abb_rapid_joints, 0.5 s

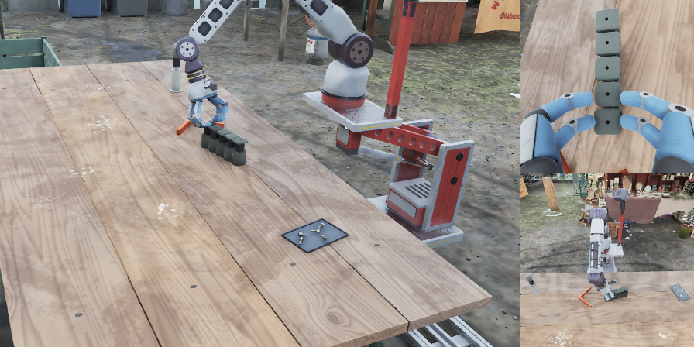R joints 4 45 95 23 58 -34, 833 50 843, -23 35 -91, 95 28 -14, 33, tips 18 -25 130, 18 24 130, -18 25 131, -18 -25 131. Torso joints 380. Base. Camera 1541 1689 1544, -43 -79 -44, -89 45 7
MoveAbsJ [3.6,44.9,94.9,23.2,58.1,-33.7], vmax, fine, tool0;
g_MoveTo 32.7;
Set_thumb [18.4,-24.6,130.4];
Set_index [18.4,24.1,130.3];
Set_middle [-18.4,24.9,130.7];
Set_ring [-18.4,-25.0,130.9];
Set_torso [380.0];
Set_base [0.0,0.0,0.0];

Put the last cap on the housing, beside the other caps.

MoveAbsJ [2.7,42.7,98.8,22.4,51.5,-33.9], vmax, fine, tool0;
g_MoveTo 33.0;
Set_thumb [18.4,-24.6,130.2];
Set_index [18.4,24.4,130.4];
Set_middle [-18.4,24.5,130.9];
Set_ring [-18.4,-24.9,131.0];
Set_base [0.0,-0.2,0.0];
